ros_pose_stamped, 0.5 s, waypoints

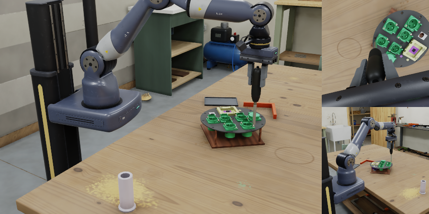R 661 14 236, 1 0 -100, -97 26 -1, 31. Base. Camera 859 -1240 652, -37 85 -38, 92 39 -2
pose: {position: {x: 0.6612, y: 0.0140, z: 0.2358}, orientation: {x: -0.610, y: 0.792, z: -0.002, w: 0.002}}
gripper: {position: 0.0313}
base: {forward: 0.0000, left: 0.0000, turn_left: 0.000}

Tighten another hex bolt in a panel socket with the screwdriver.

pose: {position: {x: 0.6602, y: 0.0150, z: 0.2310}, orientation: {x: -0.610, y: 0.792, z: -0.002, w: 0.002}}
gripper: {position: 0.0000}
base: {forward: 0.0000, left: -0.0002, turn_left: 0.000}
